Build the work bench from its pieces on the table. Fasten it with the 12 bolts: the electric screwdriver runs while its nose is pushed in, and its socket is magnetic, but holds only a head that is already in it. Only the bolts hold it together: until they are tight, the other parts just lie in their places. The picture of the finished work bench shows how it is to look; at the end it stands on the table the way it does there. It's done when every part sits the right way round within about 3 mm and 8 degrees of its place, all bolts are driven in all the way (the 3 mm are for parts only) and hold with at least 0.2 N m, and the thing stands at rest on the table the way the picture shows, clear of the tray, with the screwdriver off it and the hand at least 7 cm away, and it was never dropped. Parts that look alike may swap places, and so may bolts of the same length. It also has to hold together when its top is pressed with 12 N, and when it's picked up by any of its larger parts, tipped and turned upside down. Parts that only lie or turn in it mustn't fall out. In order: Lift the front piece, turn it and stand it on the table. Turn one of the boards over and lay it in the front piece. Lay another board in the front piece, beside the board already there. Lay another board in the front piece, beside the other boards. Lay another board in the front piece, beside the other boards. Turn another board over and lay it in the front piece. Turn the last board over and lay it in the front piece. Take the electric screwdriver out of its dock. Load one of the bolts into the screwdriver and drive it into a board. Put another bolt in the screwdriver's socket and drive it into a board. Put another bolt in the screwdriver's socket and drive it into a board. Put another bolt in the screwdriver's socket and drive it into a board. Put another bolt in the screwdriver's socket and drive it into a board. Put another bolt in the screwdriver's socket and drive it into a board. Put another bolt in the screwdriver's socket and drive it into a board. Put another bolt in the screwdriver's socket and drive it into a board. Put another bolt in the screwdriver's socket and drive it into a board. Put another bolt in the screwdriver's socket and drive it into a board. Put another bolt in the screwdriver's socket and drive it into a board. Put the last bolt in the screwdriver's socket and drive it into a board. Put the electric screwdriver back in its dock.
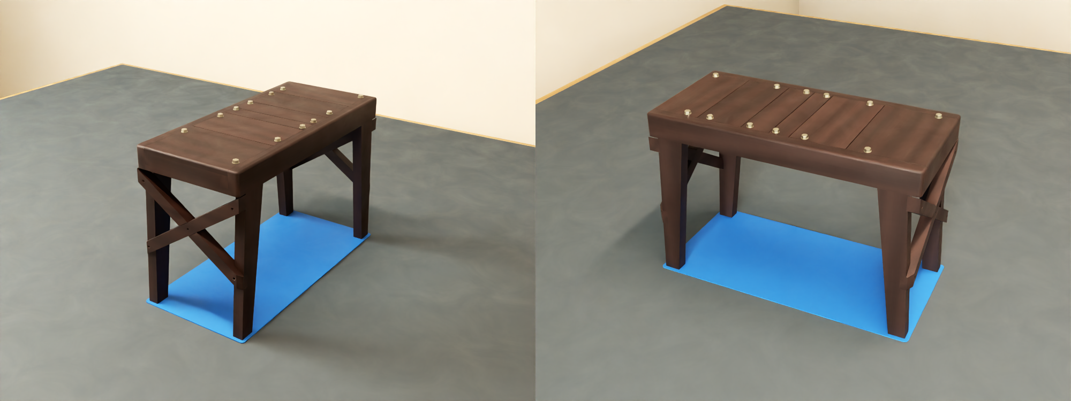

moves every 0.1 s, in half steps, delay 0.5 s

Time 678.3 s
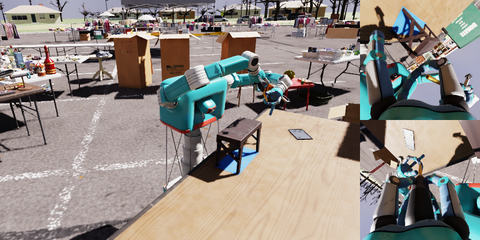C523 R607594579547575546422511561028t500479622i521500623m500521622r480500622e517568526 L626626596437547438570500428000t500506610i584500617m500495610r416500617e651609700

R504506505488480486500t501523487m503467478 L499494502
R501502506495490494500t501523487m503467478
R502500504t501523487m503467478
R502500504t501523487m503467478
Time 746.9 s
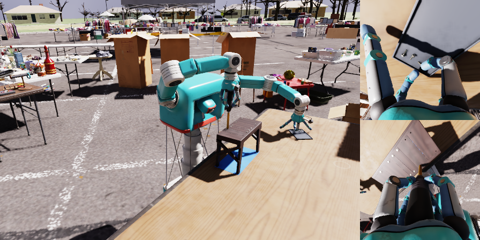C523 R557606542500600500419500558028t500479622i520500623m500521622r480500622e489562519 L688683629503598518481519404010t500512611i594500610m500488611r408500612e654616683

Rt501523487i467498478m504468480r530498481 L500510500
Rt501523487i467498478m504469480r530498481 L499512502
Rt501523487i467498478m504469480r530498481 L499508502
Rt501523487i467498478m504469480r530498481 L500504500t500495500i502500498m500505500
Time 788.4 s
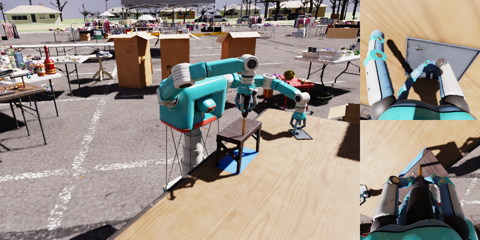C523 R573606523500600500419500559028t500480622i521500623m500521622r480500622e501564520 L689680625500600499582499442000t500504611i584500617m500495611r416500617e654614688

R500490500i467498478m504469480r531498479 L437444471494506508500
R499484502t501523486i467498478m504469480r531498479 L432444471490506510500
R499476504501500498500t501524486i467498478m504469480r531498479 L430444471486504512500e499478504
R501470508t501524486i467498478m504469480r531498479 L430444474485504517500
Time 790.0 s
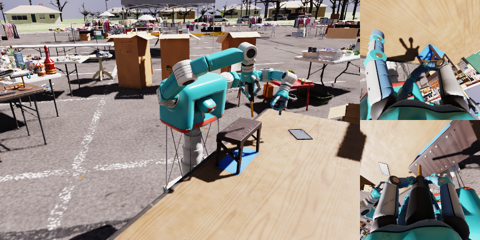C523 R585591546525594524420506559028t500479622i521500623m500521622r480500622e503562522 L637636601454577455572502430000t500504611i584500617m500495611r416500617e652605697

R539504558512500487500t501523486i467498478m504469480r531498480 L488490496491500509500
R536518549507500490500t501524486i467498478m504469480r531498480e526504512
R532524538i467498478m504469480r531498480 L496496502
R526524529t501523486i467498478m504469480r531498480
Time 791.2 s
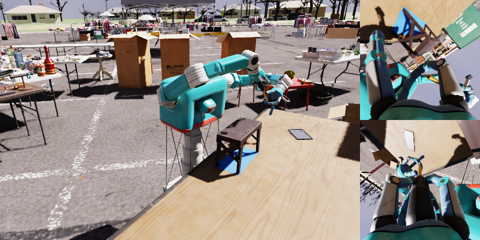C523 R607594579547576545422511562028t500480622i521500623m500521622r480500622e516566527 L626626596437547438570501429000t500504611i584500617m500495611r416500617e652613700

Rt501524486i467498478m504469480r531498480
Rt501523486i467498478m504469480r531498480
Rt501523486i467498478m504469480r531498480
Rt501523486i467498478m504469480r531498480
Rt501524486i467498478m504469480r531498480
Rt501524486i467498478m504469480r531498480
Rt501523486i467498478m504469480r531498480
Rt501523486i467498478m504469480r531498480
Rt501523486i467498478m504469480r531498480
R500500503493488493500t501524486i467498478m504469480r531498480
R505506504483472483500t501524486i467498478m504469480r531498480
R508510503475462477500t501523486i467498478m504469480r531498480
R508510503473460476500t501523486i467498478m504469480r531498480
R505508504483472483500t501523486i467498478m504469480r531498480 L499494502
R502504504493488493500t501524486i467498478m504469480r531498480
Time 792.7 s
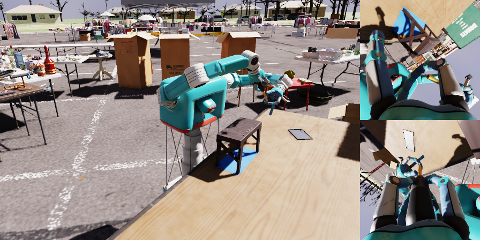C523 R607594579547576545420514559028t500480622i521500623m500521622r480500622e516567527 L626626596437547438570501429000t500504611i584500617m500495611r416500617e652613700

R501502506t501524486i467498478m504469480r531498480
R501500506t501523486i467498478m504468480r531498480
Rt501523486i467498478m504468480r531498480
R499498502i467498478m504468480r531498480
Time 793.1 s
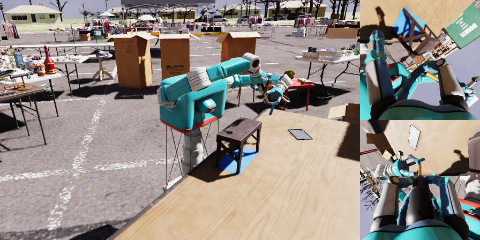C523 R609597579547575545412535533028t500480622i521500623m500521622r480500622e519571526 L626626596437547439570501429000t500504611i584500617m500495611r416500617e652613700

R499496502t501523486i467498478m504468480r531498480
Rt501523486i467498478m504468480r531498480
R500494503t501523486i467498478m504468480r531498480
Rt501523486i467498478m504468480r531498480
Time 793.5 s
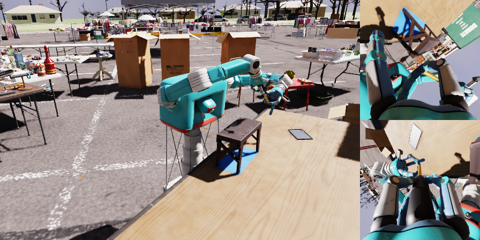C523 R609598580547575545412536532028t500480622i521500623m500521622r480500622e519571526 L626626596437547438570501429000t500504611i584500617m500495611r416500617e652613700

R500492503t501523486i467498478m504468480r531498480
R498492503t501523486i467498478m504468480r531498480
R498492503t501524486i467498478m504468480r531498480
Rt501523486i467498478m504468480r531498480
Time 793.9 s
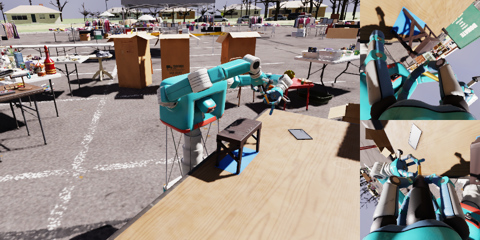C523 R610599580547575545412536532028t500480622i521500623m500521622r480500622e520571526 L626626596437547438570501429000t500504611i584500617m500495611r416500617e652613700

R499494502t501523486i467498478m504468479r531498480
R499496502t501523486i467498478m504468480r531498480
Rt501523486i467498478m504468480r531498480
R497498500t501523486i467498478m504468480r531498480
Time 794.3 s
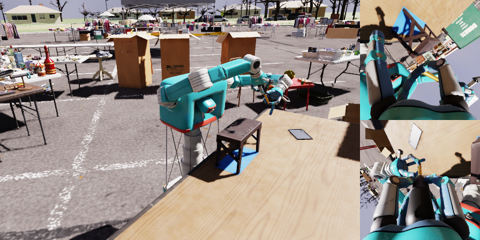C523 R610598581547576545412536532028t500480622i521500623m500521623r480500622e520571526 L626626596437547438570501429000t500504611i584500617m500495611r416500617e652613700

Rt501523486i467498478m504468480r531498480
Rt501523486i467498478m504468479r531498480
Rt501523486i467498478m504468479r531498480
Rt501523486i467498478m504468479r531498480
Rt501523486i467498478m504468479r531498480
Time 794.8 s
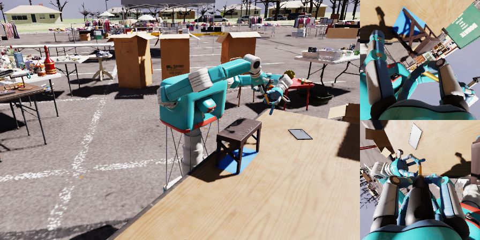C523 R610598581547576545412536532028t500480622i521500623m500521622r480500622e520571526 L626626596437547439570501429000t500504611i584500617m500495611r416500617e652613700

Rt501523486i467498478m504468479r531498480
Ri467498478m504468479r531498480 Li501500499r499500499
Ri467498478m504468479r531498480 Lt500499499i502500499m500502498r498500499
Ri467498478m504468479r531498480 Li503500498m500502499r497500498
Ri467498478m504468479r531498480 Li503500498
Ri467498478m504468479r531498480 Li503500498r498500499
Ri467498478m504468479r531498480 Lr498500499
Ri467498478m504468479r531498480 Lr498500499
Ri467498478m504468479r531498480 L498498503t500499500i501500499
Ri467498478m504468479r531498480 L498500503r499500499
Rt501523486i467498478m504468479r531498480 L504506505i501500499
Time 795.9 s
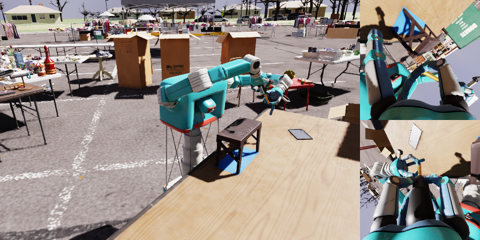C523 R610599580547575545412536532028t500480622i521500623m500521622r480500622e520571526 L626626596437547439570501429000t500504611i588500615m500495611r412500615e652613700

Rt501523486i467498478m504468479r531498480 L510514507
Rt501523486i467498478m504468479r531498480 L513518509t500499499
Rt501523486i467498478m504468479r531498480 L515518511
Ri467498478m504468479r531498480 L510516510498500499500r499500500
Ri467498478m504468479r531498480
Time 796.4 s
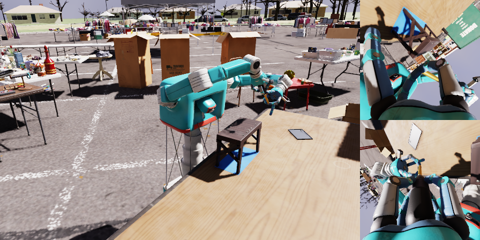C523 R610599580547576545412536532028t500480622i521500623m500521622r480500622e520571526 L626627596437547438570501429000t500504611i589500614m500495611r411500614e651613700

Ri467498478m504468479r530498480 L497494500500500500500
R497496500i467498478m504468479r530498480 Lr499500499
Rt501523487i467498478m504468480r530498481 Lr498500498
Rt501523487i467498478m504468480r530498481
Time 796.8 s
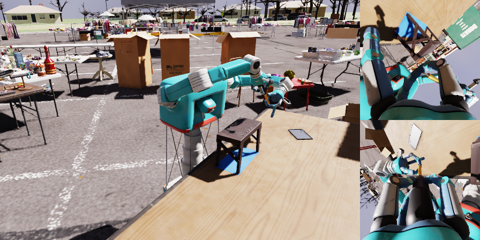C523 R610599580547575545412536532028t500480622i521500623m500521622r480500622e520571526 L629632598437547438570500429000t500504611i590500613m500495611r410500613e651615702

Ri467498478m504468479r530498480
Rt501523486i467498478m504468479r531498480 Lr497500498
Rt501523486i467498478m504468479r530498480
Ri467498478m504468479r530498480
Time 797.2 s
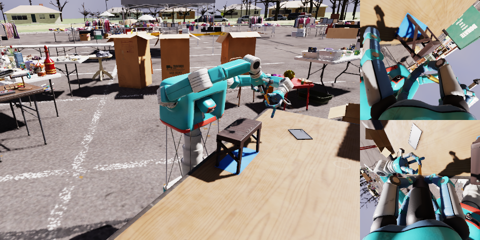C523 R610599580547575545412536532028t500480622i521500623m500521622r480500622e520572526 L629631598437547438570500429000t500504611i590500613m500495611r409500613e651615702

Rt501523487i467498478m504468480r530498481
Rt501523487i467498478m504468480r530498481
Ri467498478m504468479r530498480
Ri467498478m504468479r530498480
Ri467499478m504468479r530498480
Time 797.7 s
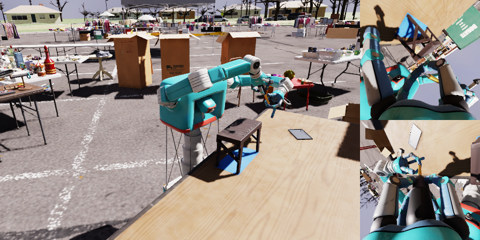C523 R610599580547575545412536532028t500480622i521500623m500521622r480500622e520572526 L629631598437547438570500429000t500504611i590500613m500495611r408500612e651615702

Ri467499478m504468479r530498480
Ri467499478m504468479r530498480
Ri467499478m504468479r530498480
Ri467499478m504468479r530499480
Ri467499478m504468479r530499480
Ri467499478m504468479r530499480
Ri467499478m504468479r530499480
Rt501523487i467499478m504468479r530499481
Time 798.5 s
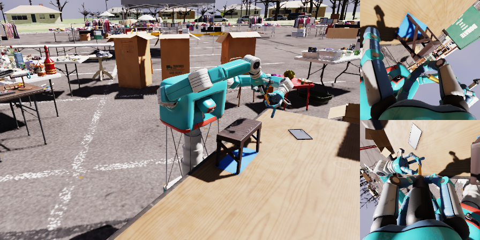C523 R610599580547575545412536532028t500480622i521500623m500521622r480500622e520572526 L629631598437547438570500429000t500504611i590500613m500495611r407500612e651615702

Rt501523487i467499478m504468479r530499481
Rt501523487i467499478m504468479r530499481
Rt501523486i467499478m504468479r530499480
Rt501523486i467499478m504468479r530499480
Rt501523487i467499478m504468479r530499481
Rt501523487i467499478m504468479r530499481
Rt501523487i467499478m504468479r530499481
Rt501523487i467499478m504468479r530499481
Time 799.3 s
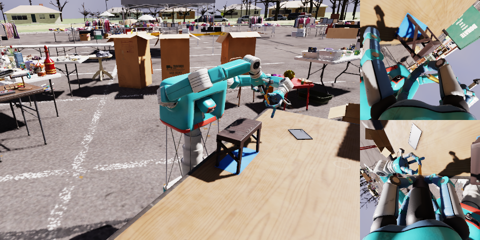C523 R610599580547575545412536532028t500480622i521500623m500521622r480500622e520572526 L629631598437547438570500429000t500504611i590500613m500495611r407500612e651615702

Rt501523487i467499478m504468479r530499481
Rt501523487i467499478m504468479r530499481
Rt501523487i467499478m504468479r530499481
Rt501523487i467499478m504468479r530499481
R497492500t501523487i467499478m504468479r530499481
R494490498t501523487i467499478m504468479r530499481
R488484493t501523487i467499478m504468479r530499481
R481478486t501523487i467499478m504468479r530499481
R474472478499500502500t501523487i467499478m504468479r530499481 L500494503
R466470473496502505500t501523487i467499478m504468479r530499481 L502492507
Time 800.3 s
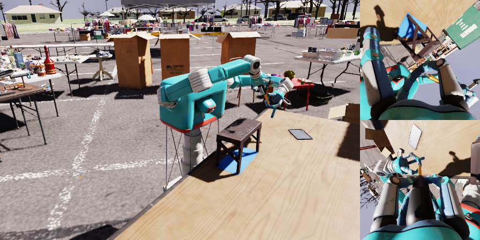C523 R610599580547575545412536532028t500480622i521500623m500521622r480500622e520572526 L629631598437547438570500429000t500504611i590500613m500495611r407500612e651615702

R456472468492504511500t501523487i467499478m504468479r530499481 L509490511501502496500
R448476462487504518500t501523487i467499478m504468479r530499481 L517490517501504491500
R443484456483506527500t501523487i467499478m504468479r530499481 L526494519501506481500
R436490451478510534500t501523487i467499478m504468479r530499481 L532500521500510470500
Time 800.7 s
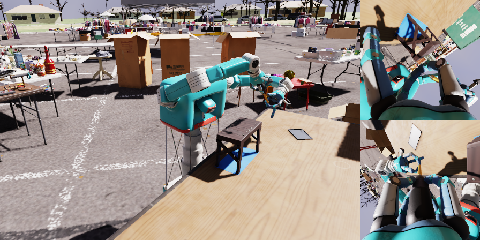C523 R606596577547576545412536532028t500480622i521500623m500521622r480500622e516570524 L629631598437547438570500429000t500504611i590500613m500495611r407500612e651615702

R433494449477512535500t501523487i467499478m504468479r530499481 L535506520501516458500
R429498448478514534500t501523487i467499478m504468479r530499481 L537516520502522450500
R427500447478514531500t501523487i467499478m504468479r530499481 L540522517504528446500i501500499m500501499
R429500448480514527500t501523487i467499478m504468479r530499481 L541526515506532445500t500500499i504500498r498500498
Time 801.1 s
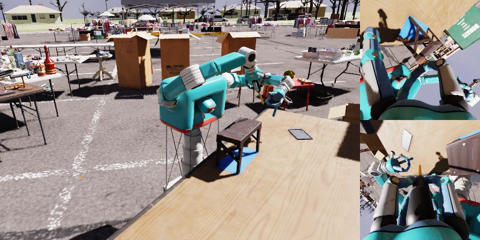C523 R596592568538585536409527532028t500480622i521500623m500521622r480500622e510565524 L633630601439552440568496427000t500504611i590500613m500495611r407500612e651612703

R429498448482514524500t501523487i467499478m504468479r530499481 L541528515506534445500t500505500i505500497m500496500r497500497
R428498445485514521500t501523487i467499478m504468479r530499481e455488494 L540528517507538446500t500504500i505500496m500498500
R428498445487514515500t501523487i467499478m504468479r530499481 L541528518508542449500t500505501m500495501
R428500445489514512500t501523487i467499478m504468479r530499481 L544530517509544454500t500501500m500498500
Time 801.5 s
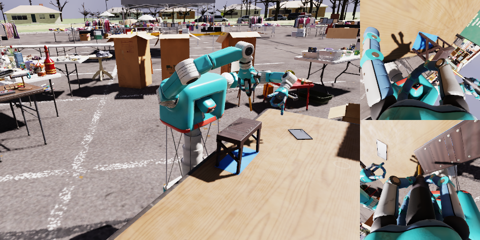C523 R581592556518597518408510538028t500480622i521500623m500521622r480500622e504560525 L642635605452572450550476417000t500504611i590500613m500495611r407500612e651609701

R430502447492514511500t501523487i467499478m504468479r530499481 L544530517509544457500t500503500m500497500
R433502449494514508500t501523487i467499478m504468479r530499481 L544532517511548458500t500501500i502500498m500499500
R440506456496512505500t501523487i467499478m504468479r530499481 L547534520513550462500t500503500i502500498m500497500
R449510465498510503500t501523487i467499478m504468479r530499481 L550534519513552465500t500501500m500499500
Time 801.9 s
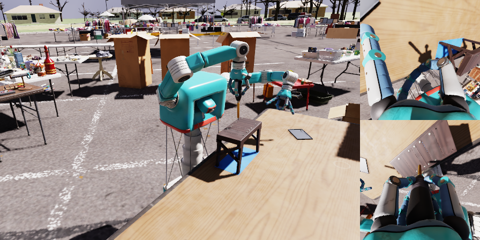C523 R565593543505600506412502547028t500480622i521500623m500521622r480500622e495558523 L652642609473590466512468406002t500508611i594500611m500493611r405500609e652608698

R466514475498508503500t501523487i467499478m504468479r530499481 L550534519514552468500t500502500i502500498m500498500
R481514486t501523487i467499478m504468479r530499481 L549534521516554472500i502500498
R489512495500502500500t501523487i467499478m504468479r530499481 L551536522515556476500i502500498
R496508499t501523487i466499478m504468479r530499481 L554538522515558479500
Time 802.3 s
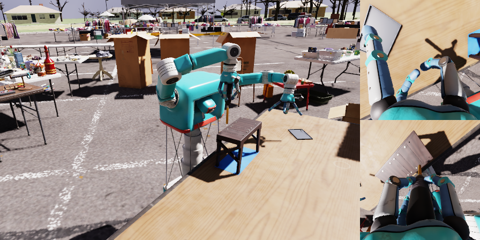C523 R551595532499600501417499556028t500480622i521500623m500521622r480500622e482560519 L662650613492598480470478407006t500510611i592500612m500490611r404500609e653608695

Rt501523487i466499478m504468479r530499481 L555540523516560482500
R499496502t501523487i467499478m504468479r530499481 L556538521516562485500
Rt501523487i466499477m504468479r530499481 L556538521514562488500
Rt501523487i466499477m504468479r530499481 L554538522514560491500
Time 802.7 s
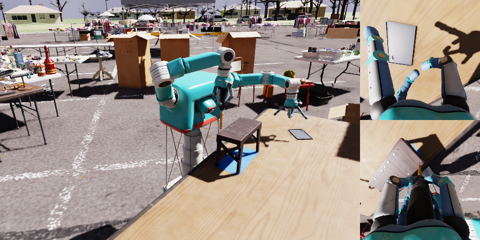C523 R546599528498600500419499559028t500480622i521500623m500521622r480500622e477562517 L674659618507599491432498426010t500512611i591500613m500489611r404500609e653610693

Rt501523487i466499477m504468479r530499481 L549534521512554494500
Rt501523487i466499477m504468479r530499481 L541528518511546495500
Rt501523487i466499477m504468479r530499481 L531518515508534496500
Rt501523487i466499477m504468479r530499481 L520510510504522498500
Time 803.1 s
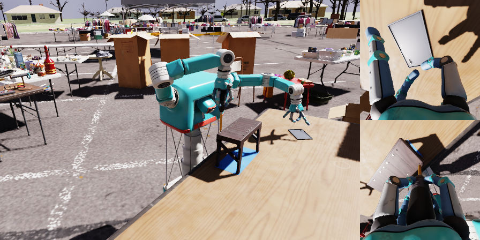C523 R546600528498600500419499559028t500480622i521500623m500521622r480500622e477563517 L687668623516599497408514464010t500512611i590500614m500488611r404500609e653613692

Rt501523487i466499477m504468479r530499481 L509504504501512498500
Rt501523487i466499477m504468479r530499481
Rt501523487i466499477m504468479r530499481
Rt501523487i466499477m504468479r530499481
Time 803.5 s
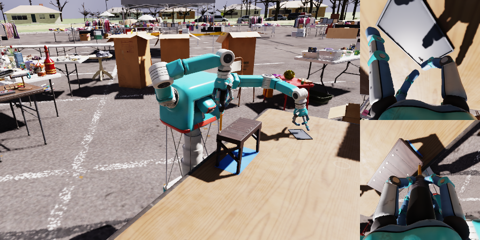C523 R546600528498600500419499559028t500480622i521500623m500521622r480500622e477563517 L696675627519598499402519499010t500512611i590500614m500488611r404500609e653615691

Rt501523487i466499477m504468479r530499481
Rt501523487i466499477m504468479r530499481
Rt501523487i466499477m504468479r530499481
Rt501523487i466499477m504468479r530499481
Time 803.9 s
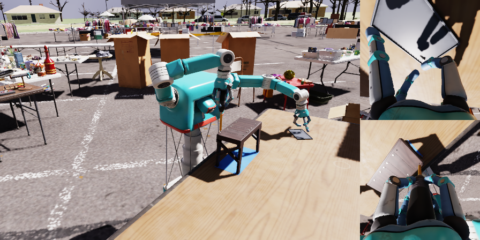C523 R546600528498600500419499559028t500480622i521500623m500521622r480500622e477563517 L697676627519598499402519504010t500512611i590500614m500488611r404500609e653616691

Rt501523487i466499477m504468479r530499481
Rt501523487i466499477m504468479r530499481
Rt501523487i466499477m504468479r530499481
Rt501523487i466499477m504468479r530499481
Rt501523487i466499477m504468479r530499481
Rt501523487i466499477m504468479r530499481
Rt501523487i466499477m504468479r530499481
R498498499t501523487i466499477m504468479r530499481
R499500494498500499500t501523487i466499477m504468479r530499481e496496502
R501502496t501523487i466499477m504468479r530499481 L499496502
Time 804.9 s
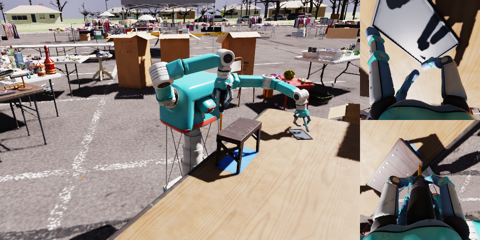C523 R546600528498600500419499559028t500480622i521500623m500521622r480500622e477563517 L697676627519598499402519504010t500512611i590500614m500488611r404500609e653616691

R500500500t501523487i466499477m504468479r530499481
R499502502t501523487i466499477m504468479r530499481
R498502503t501523487i466499477m504468479r530499481
R498502503t501523487i466499477m504468479r530499481
Rt501523487i466499477m504468479r530499481
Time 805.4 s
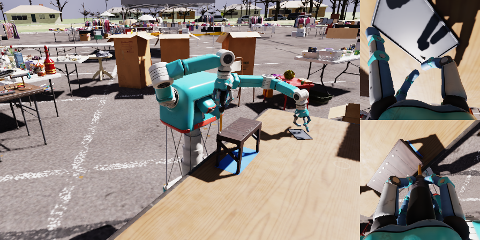C523 R546601526499600499419499559028t500480622i521500623m500521622r480500622e476562517 L698676627519598499402519504010t500512611i590500614m500488611r404500609e653616691

Rt501523487i466499477m504468479r530499481
Rt501523487i466499477m504468479r530499481
Rt501523487i466499477m504468479r530499481
R497498500t501523487i466499477m504468479r530499481
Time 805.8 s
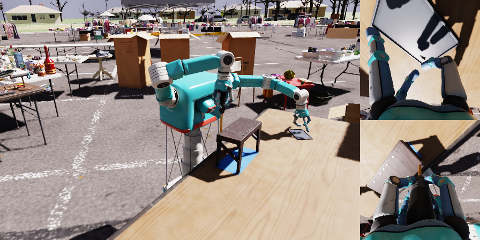C523 R546602527499600499419500559028t500480622i521500623m500521622r480500622e476563517 L697676627519598499402519504010t500512611i590500614m500488611r404500609e653616691

R497492500t501523487i466499477m504468479r530499481
R499492502t501523487i466499477m504468479r530499481
Rt501523487i466499477m504468479r530499481
R499496502t501523487i466499477m504468479r530499481
R499500502t501523487i466499477m504468479r530499481
R499502502t501523487i466499477m504468479r530499481
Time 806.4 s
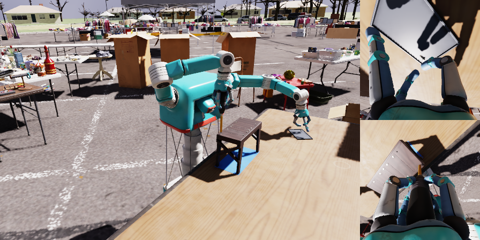C523 R546602527499600499419500559028t500480622i521500623m500521622r480500622e476563517 L697676627519598499402519504010t500512611i590500614m500488611r404500609e653616691

Rt501523487i466499477m504468479r530499481
Rt501523487i466499477m504468479r530499481
Rt501523487i466499477m504468479r530499481
Rt501523487i466499477m504468479r530499481
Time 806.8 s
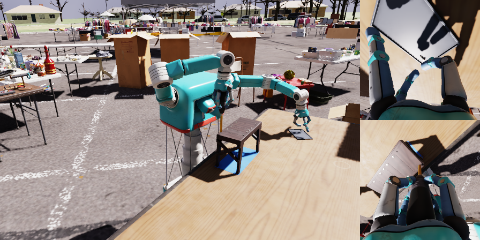C523 R546602527499600499419499559028t500480622i521500623m500521622r480500622e476563517 L697676627519598499402519504010t500512611i590500614m500488611r404500609e653616691

Rt501523487i466499477m504468479r530499481
Rt501523487i466499477m504468479r530499481
Rt501523487i466499477m504468479r530499481
Rt501523487i466499477m504468479r530499481
Rt501523487i466499477m504468479r530499481
Rt501523487i466499477m504468479r530499481
Rt501523487i466499477m504468479r530499481
Rt501523487i466499477m504468479r530499481
Rt501523487i466499477m504468479r530499481
Rt501523487i466499477m504468479r530499481
Rt501523487i466499477m504468479r530499481
Rt501523487i466499477m504468479r530499481
Rt501523487i466499477m504468479r530499481
Rt501523487i466499477m504468479r530499481
Rt501523487i466499477m504468479r530499482
Rt501523487i466499477m504468479r530499482
Rt501523487i466499477m504468479r530499482
Rt501523487i466499476m504468479r530499481
Rt501523487i466499476m504468479r530499481
Rt501523487i466499476m504468479r530499481
Rt501523487i466499477m504468479r530499481
Rt501523487i466499477m504468479r530499481
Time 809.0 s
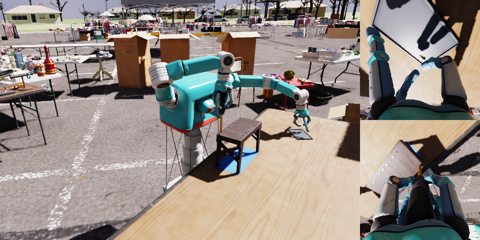C523 R546603527499600499419499559028t500480622i521500623m500521622r480500622e476563517 L697676627519598499402519504010t500512611i590500614m500488611r404500609e653616691

Rt501523487i466499477m504468479r530499481
Rt501523487i466499477m504468479r530499481
Rt501523487i466499477m504468479r530499481
Rt501523487i466499477m504468479r530499481
Rt501523487i466499477m504468479r530499481
R499496502t501523487i466499477m504468479r530499481 L499502502
R496498502t501523487i466499477m504468479r530499481 L498510503
R498502503t501523487i466499477m504468479r530499481 L498518503
R499504502t501523487i466499477m504468479r530499481 L496522502
R499504502t501523487i466499477m504468479r530499481 L496520502
R499506502t501523487i466499477m504468479r530499481 L499514502
R497506500t501523487i466499477m504468479r530499481 L499504502
R498508499t501523487i466499477m504468479r530499481
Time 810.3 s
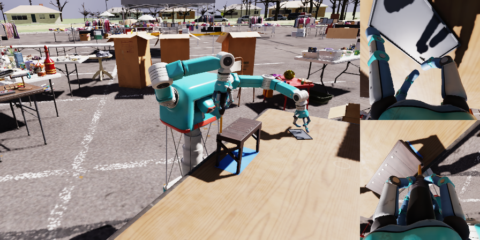C523 R546604527499600499419499559028t500480622i521500623m500521622r480500622e476563516 L697679627519598499402519504010t500512611i590500614m500488611r404500609e653617691

R498508499t501523487i466499477m504468479r530499481
Rt501523487i467499478m504468479r530499481
R497508500t501523487i467499478m504468479r530499481
Rt501523487i467499478m504468479r530499481
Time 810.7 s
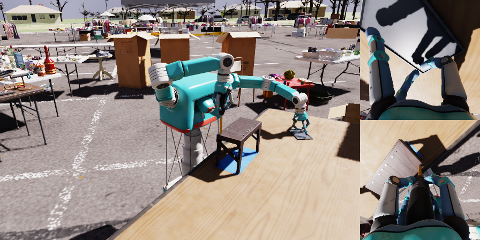C523 R546604527499600499419500559028t500480622i521500623m500521622r480500622e476564516 L697683627519598499402519504010t500512611i590500614m500488611r404500609e653618691

R498508499t501523487i467499478m504468479r530499481
R498508499t501523487i467499478m504468479r530499481
Rt501523487i467499478m504468479r530499481
R497510500t501523487i467499478m504468479r530499481
